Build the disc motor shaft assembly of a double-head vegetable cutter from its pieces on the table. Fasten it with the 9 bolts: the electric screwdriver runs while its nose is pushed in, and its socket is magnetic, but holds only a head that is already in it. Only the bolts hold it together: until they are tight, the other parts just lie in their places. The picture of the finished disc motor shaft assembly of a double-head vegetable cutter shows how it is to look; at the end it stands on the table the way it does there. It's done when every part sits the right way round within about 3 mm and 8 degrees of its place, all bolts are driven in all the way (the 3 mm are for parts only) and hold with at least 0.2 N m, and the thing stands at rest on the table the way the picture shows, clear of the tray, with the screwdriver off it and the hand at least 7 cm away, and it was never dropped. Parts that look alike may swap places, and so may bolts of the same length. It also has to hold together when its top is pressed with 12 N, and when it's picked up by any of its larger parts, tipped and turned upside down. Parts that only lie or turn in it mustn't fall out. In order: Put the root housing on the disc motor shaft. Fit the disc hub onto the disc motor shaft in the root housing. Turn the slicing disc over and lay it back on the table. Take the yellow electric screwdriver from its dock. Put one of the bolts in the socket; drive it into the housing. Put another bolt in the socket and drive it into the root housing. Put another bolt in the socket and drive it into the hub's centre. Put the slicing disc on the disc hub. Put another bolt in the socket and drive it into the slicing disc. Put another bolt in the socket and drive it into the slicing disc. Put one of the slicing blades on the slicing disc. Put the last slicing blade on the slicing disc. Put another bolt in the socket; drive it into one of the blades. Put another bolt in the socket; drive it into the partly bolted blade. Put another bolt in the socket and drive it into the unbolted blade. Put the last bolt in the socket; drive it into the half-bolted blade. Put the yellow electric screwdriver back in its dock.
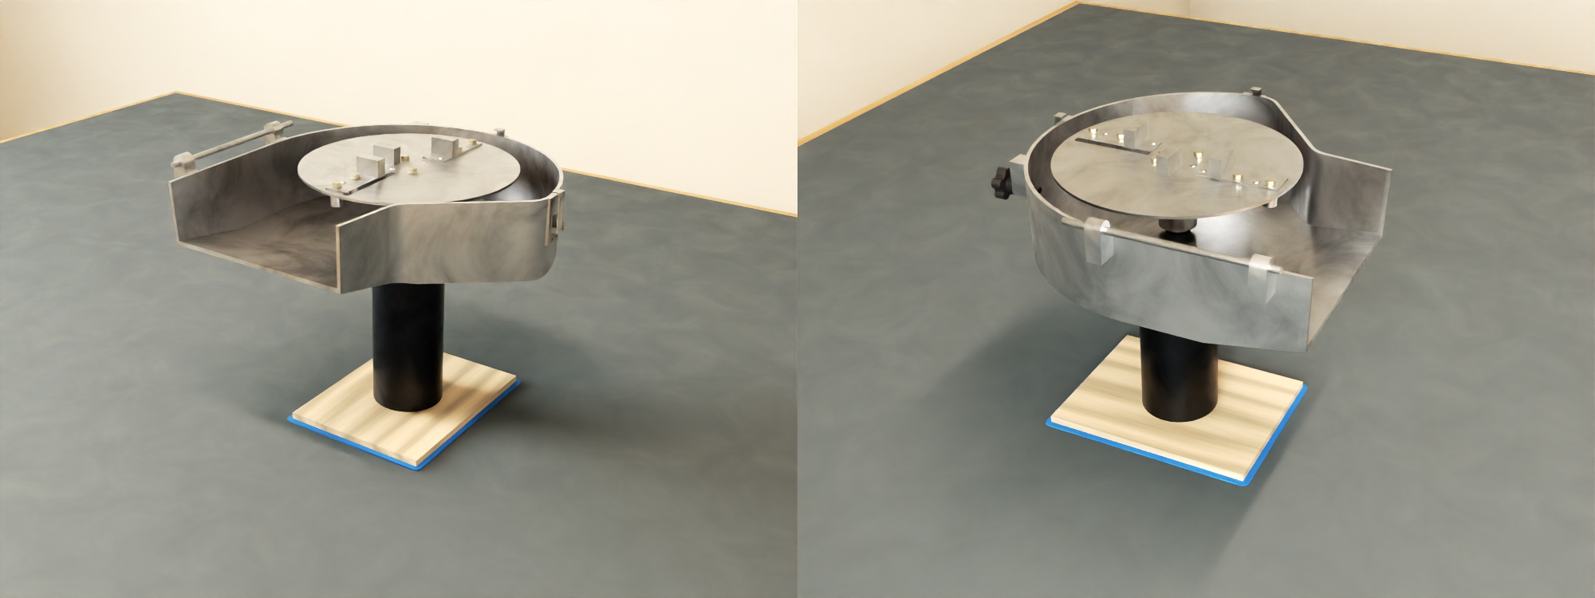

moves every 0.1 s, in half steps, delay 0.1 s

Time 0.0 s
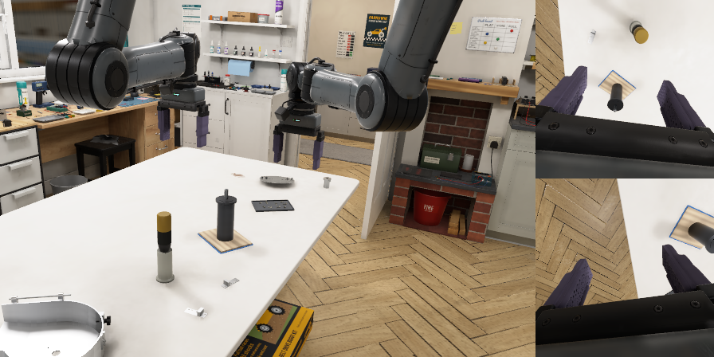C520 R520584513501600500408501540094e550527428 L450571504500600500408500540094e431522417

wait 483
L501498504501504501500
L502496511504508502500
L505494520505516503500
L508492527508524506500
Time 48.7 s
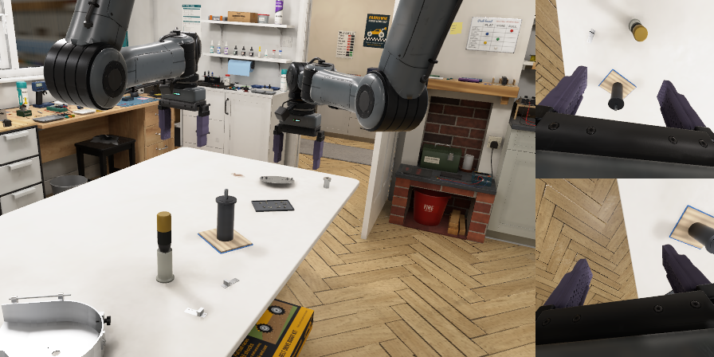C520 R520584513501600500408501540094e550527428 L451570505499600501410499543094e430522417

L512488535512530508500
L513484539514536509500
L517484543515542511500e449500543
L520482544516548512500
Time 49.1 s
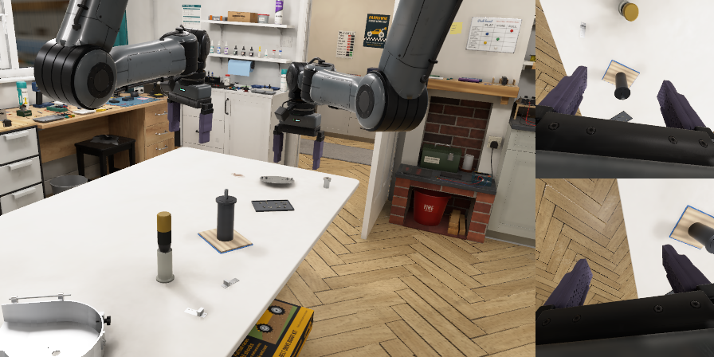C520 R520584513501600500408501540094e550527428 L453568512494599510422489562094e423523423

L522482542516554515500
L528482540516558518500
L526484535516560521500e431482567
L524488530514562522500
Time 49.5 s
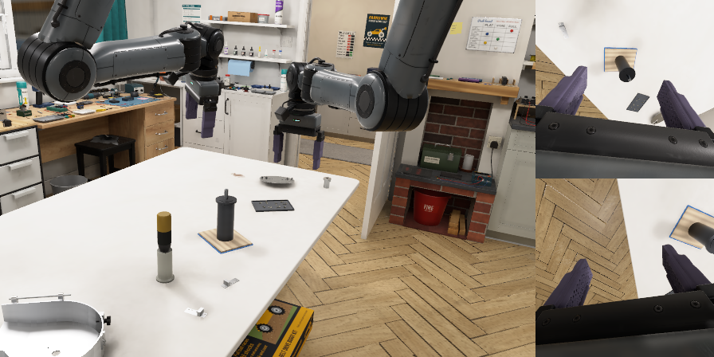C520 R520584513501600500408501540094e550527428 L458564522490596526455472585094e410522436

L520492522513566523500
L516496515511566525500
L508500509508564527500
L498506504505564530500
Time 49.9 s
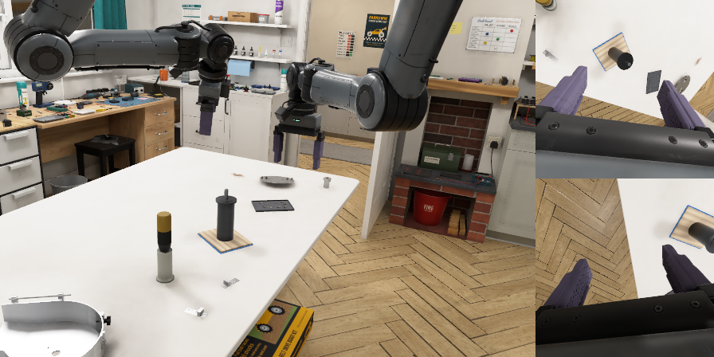C520 R520584513501600500408501540094e550527428 L462562527489590541507459591094e395515452

L487510498504562531500
L478514493501558531500
L468514491498554531500
L460516488495550531500
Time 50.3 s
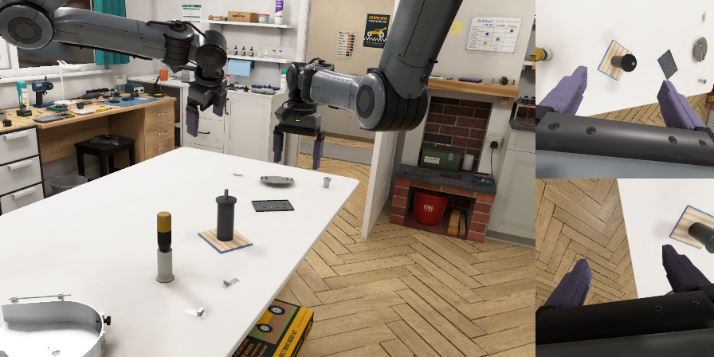C520 R520584513501600500408501540094e550527428 L459564527489586550557465574094e383501468

L451516487494544532500
L447514489494540529500
L447512489493534528500
L445508490493530525500
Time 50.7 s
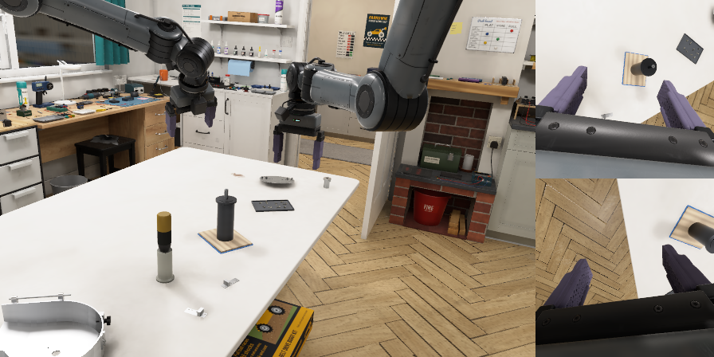C520 R520584513501600500408501540094e550527428 L449567525486585551586485549094e375487479

L451508490493524522500
L453502496495518518500
L464504492495514515500
L473502494497510511500
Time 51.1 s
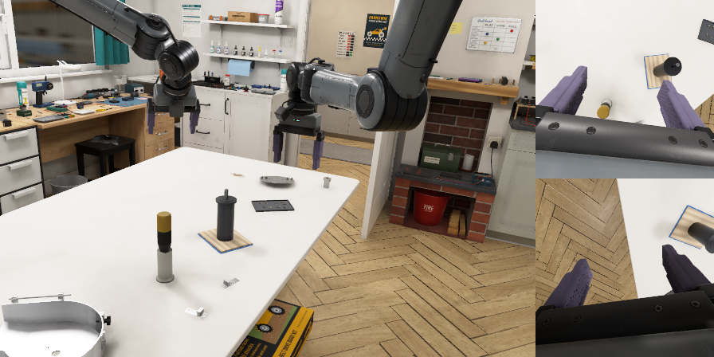C520 R520584513501600500408501540094e550527428 L438568523481584550595503532094e372476484

L486502496
L494500500499502501500
hold
hold
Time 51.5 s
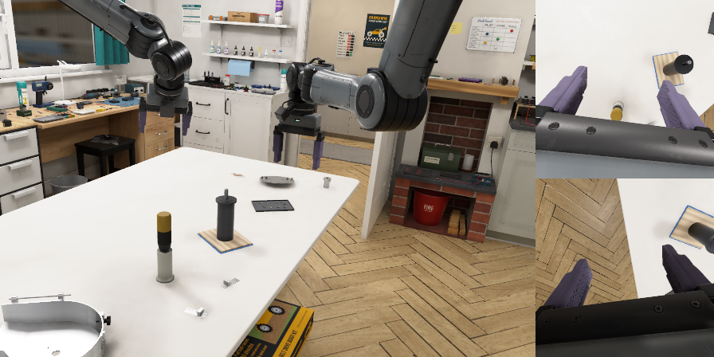C520 R520584513501600500408501540094e550527428 L434568522479584550596508527094e371473485

hold
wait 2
L501502501
L503506503497504500500
L505510506496510501500
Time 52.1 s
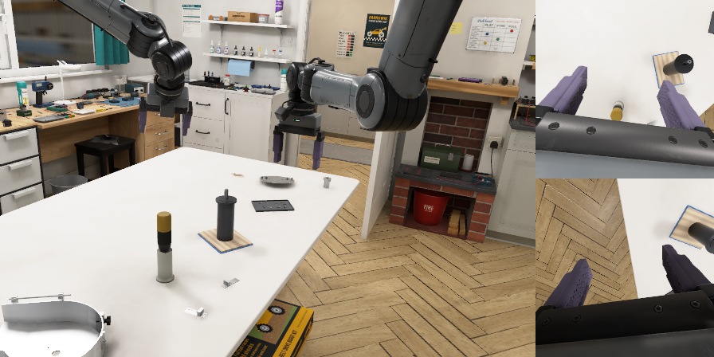C520 R520584513501600500408501540094e550527428 L434569523479584549596508527094e371473484

L508514512494516500500e505494517
L509518513492520500500
L506520516489522502500e506492519
L506522513486526502500
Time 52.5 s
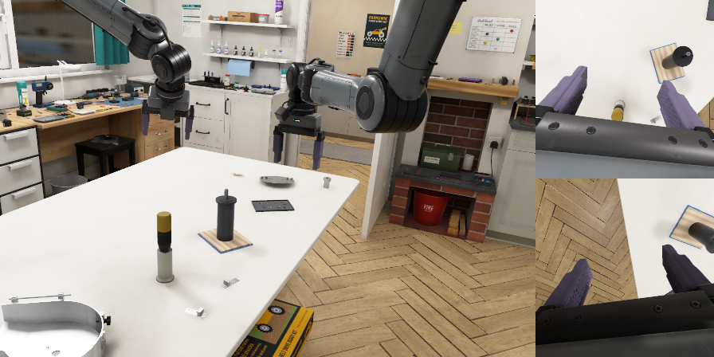C520 R520584513501600500408501540094e550528428 L436572525484587548598510515094e372473487

L503522519484528501500e506488522
L498524515482528500500e507486526
L493520517483528502500e507484523
L488518513480528502500
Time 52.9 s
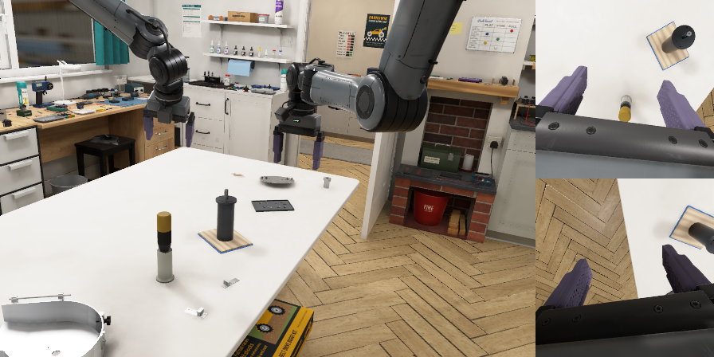C520 R520584513501600500408501540094e550527428 L436577529492592539599511493094e374471491

L484516512479528503500e506482519
L478512512479526503500
L474506513480522502500e505480517
L471504507479518500500
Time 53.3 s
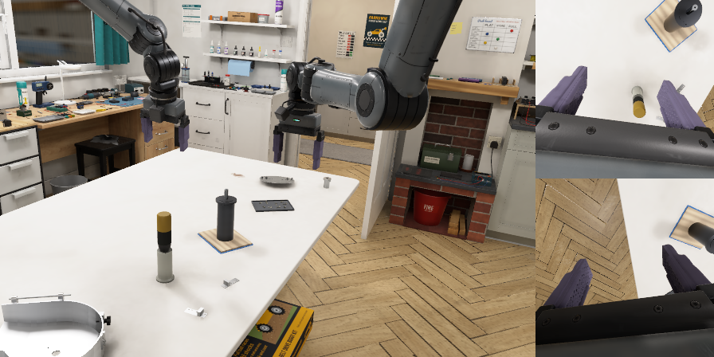C520 R520583513501600500408501540094e550526428 L433580532497597526595510470094e375467495

L470496508482516500500e504480513
L471496504482514500500
L474494504483512499500
L477494502486508499500e502486509
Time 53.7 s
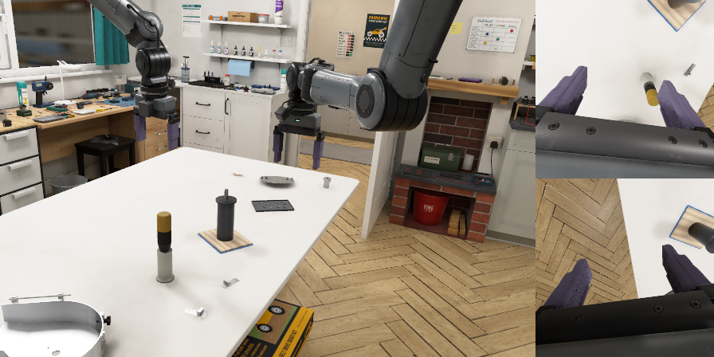C520 R520584513501600500408501540094e550527428 L426580533500599511590505457094e376463498

L480492502489506499500
L486492502492504500500
L490496498493502501500
L496498501
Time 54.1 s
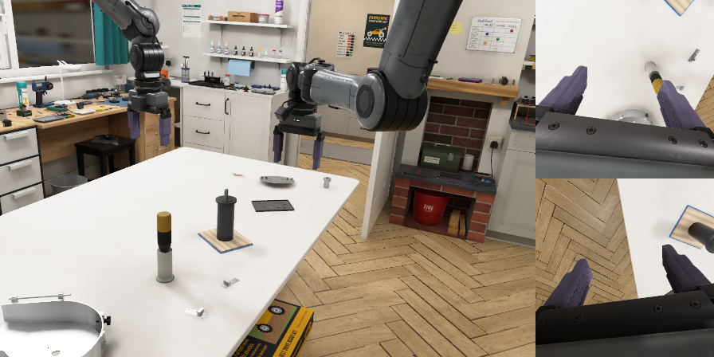C520 R520584513501600500408501540094e550527428 L422579533501600502588501452094e376461499

L499500501
hold
hold
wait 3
R501498501501498499500
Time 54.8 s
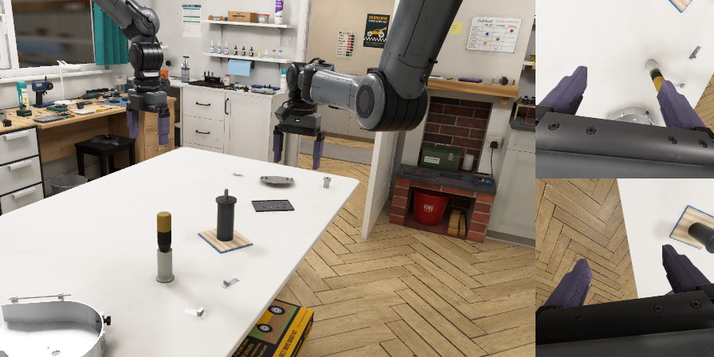C520 R520584513501600500408501540094e550527428 L421579533500600501587500451094e376461499

R504492513507490496500
R511478536519472491500
R514462557531450483500
R511450566538428477500
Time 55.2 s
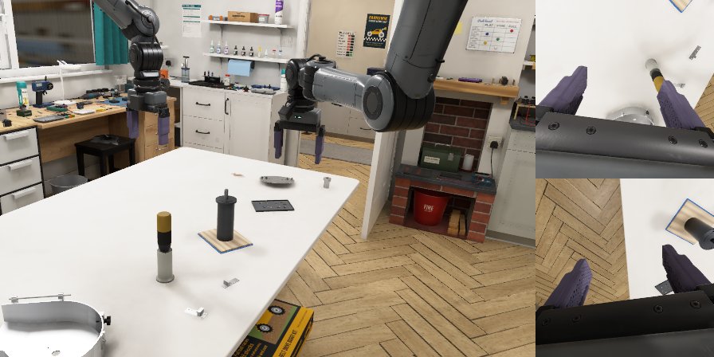C520 R521580518505599511403502525094e553527430 L421579533500600501587500451094e376461499

R501444561541410471500
R494450541539398465500e606474534
R492468509530392462500e614462535
R498492477518394460500e610456527
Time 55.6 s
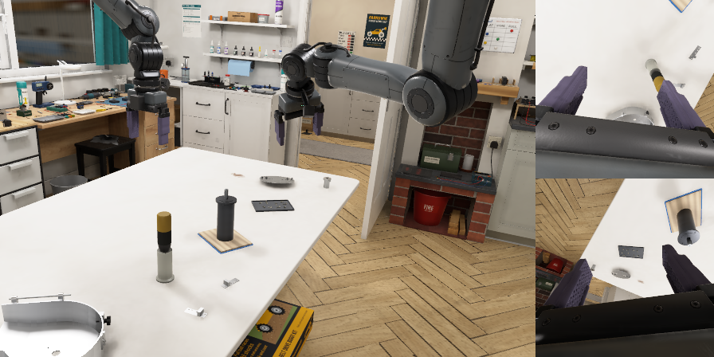C520 R522569529508589545413528459094e572523437 L421579534500600501587500451094e376461499

R510512451506402462500e598454520
R522524437498416467500e586454512
R530526438493434471500e568460507
R527522449493454480500
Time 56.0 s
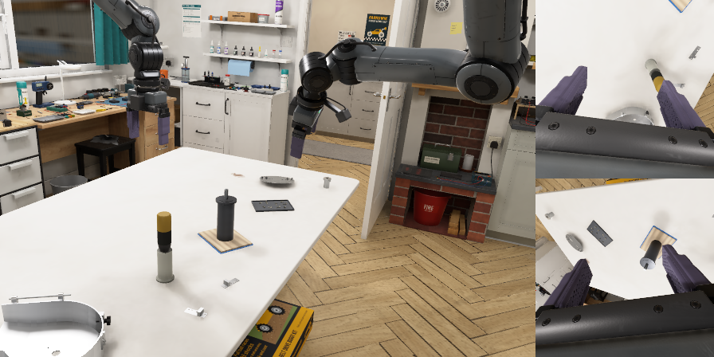C520 R526572519498586551470548417094e595513442 L421579533500600501587500451094e376461499

R517514471493476490500e521486500
hold
hold
hold
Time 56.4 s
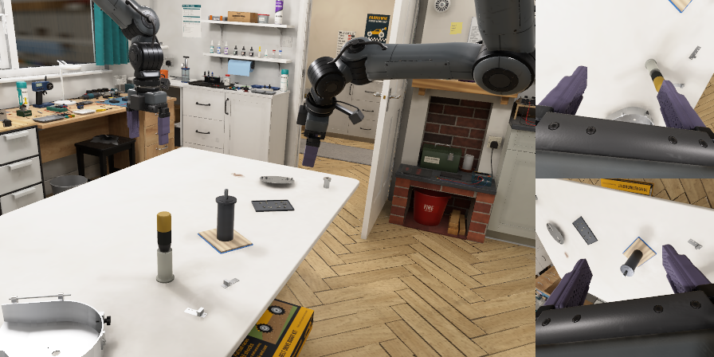C520 R529574514496588548487547412094e601508442 L421579534500600501587500451094e376461499

R500500500
R500500500
R499500499500498500500
R492500500500492500500
R479502503499480499500e497486524
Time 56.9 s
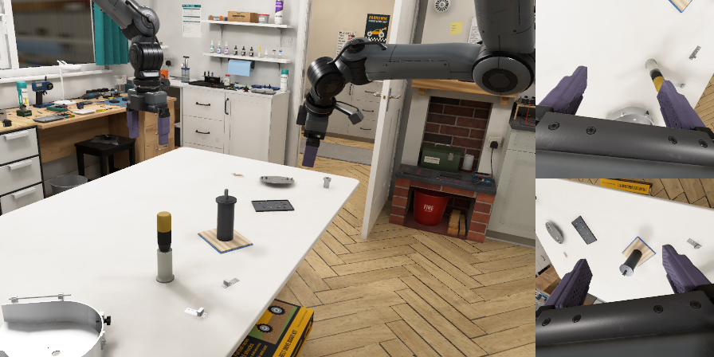C520 R529574514495588547488546412094e601508442 L421579533500600501587500451094e376461499

R466504501496464496500e495474542
R462504496493452493500e493464555
R465508491489442491500e491454562
R477512486485436486500e488444567
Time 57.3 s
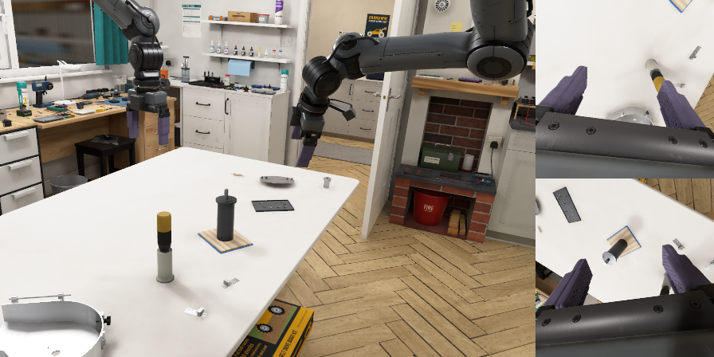C520 R521575514486590541517543411094e600503450 L421579533500600501587500451094e376461499

R495512480483434481500e486434571
R518512478480438478500e485428567
R541508480477444477500e484426560
R556502485477450477500e484428552
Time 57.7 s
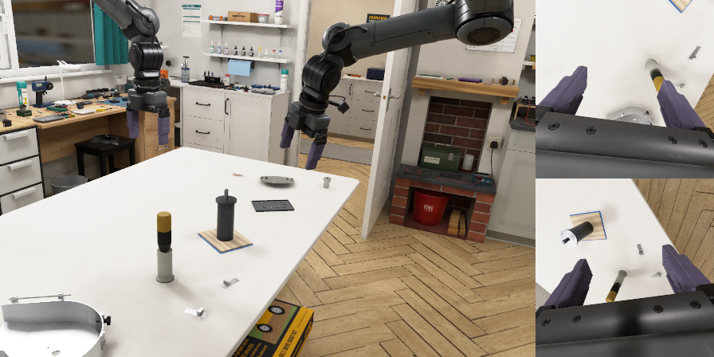C520 R522578510485597520563525427094e597489465 L421579533500600501587500451094e376461499

R563496489479460476500e485434543
R558492493481472479500e484446533
R544490495487482485500
R526494499492490491500e492476512
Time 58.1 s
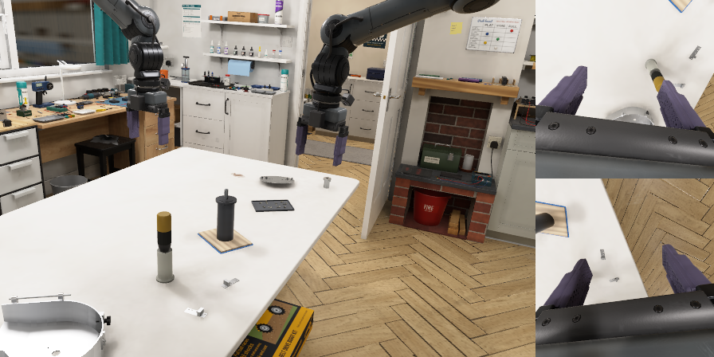C520 R535577508497600503583504445094e594475475 L421579533500600501587500451094e376461499

R510498499
hold
hold
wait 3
B501499504
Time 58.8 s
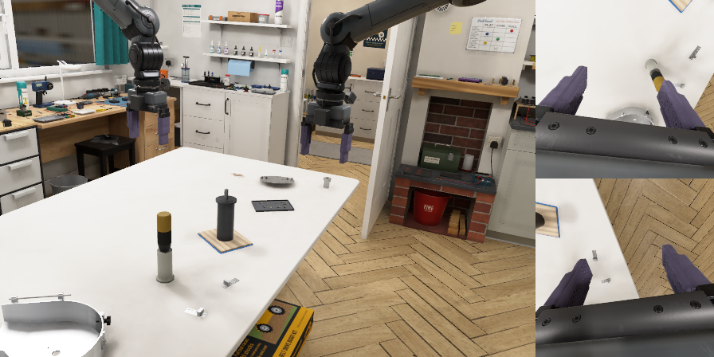C520 R537576508500600500585500447094e593472476 L421579533500600501587500451094e376461499

B502498511
B504497519
B506496526
R500500500 B507495533
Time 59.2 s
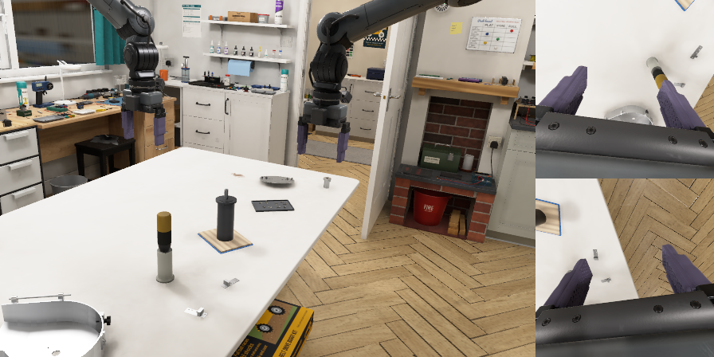C520 R535576510500600500587500451094e592472480 L418579531500600501589500455094e374461496

B508494540
B510493546
B512492552
B513491557
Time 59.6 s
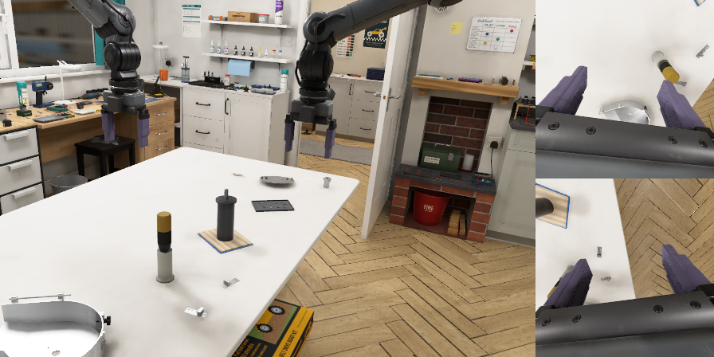C520 R527576517500600500593500463094e588472493 L408579522500600501595500467094e370461483

B513491562
B514490567
B516489571
B517489574
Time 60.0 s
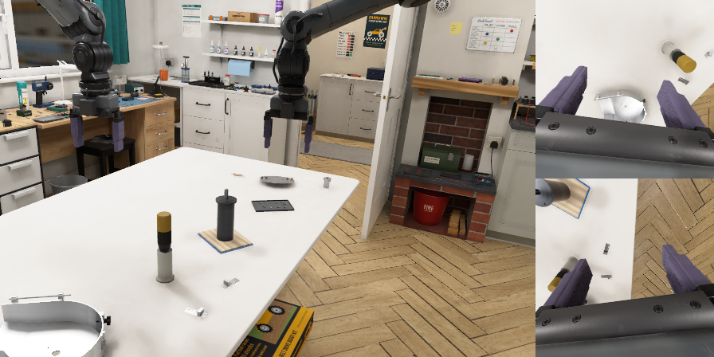C520 R513576525500600500598500482094e578472513 L395579506500600501599500487094e366461461

B517489576
B517489578
B518488581
B518488582
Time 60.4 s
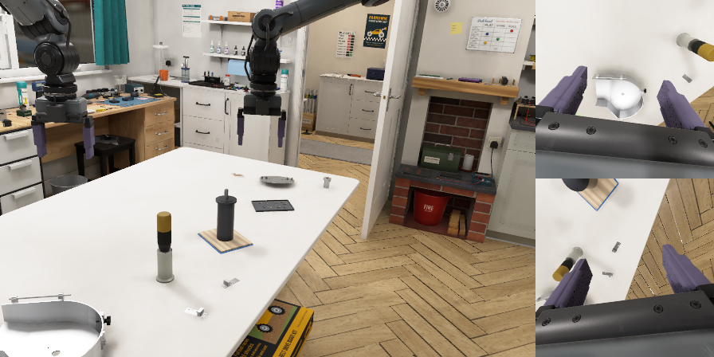C520 R494576531500600500600500506094e561472535 L385579485500600501599500511094e367461434

B518488581
B518488580
B518488580
B517489578
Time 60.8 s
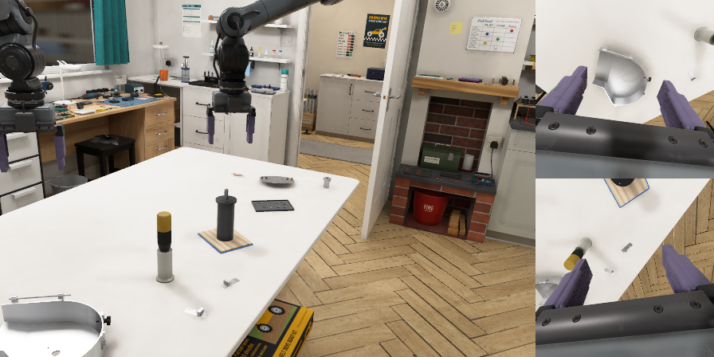C520 R474576532500600500595500531094e537472553 L380579460500600501593500535094e375461407

B516489575
B516489572
B515490568
B514491564
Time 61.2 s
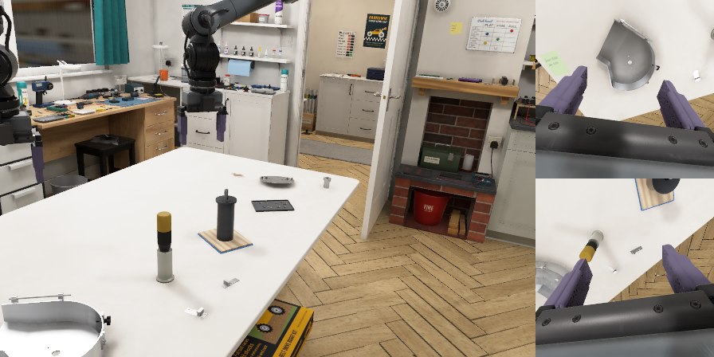C520 R456576529500600500585500552094e512472564 L381579437499600500583500556094e389461383

B513491559
B512491553
B510492548
B509494542
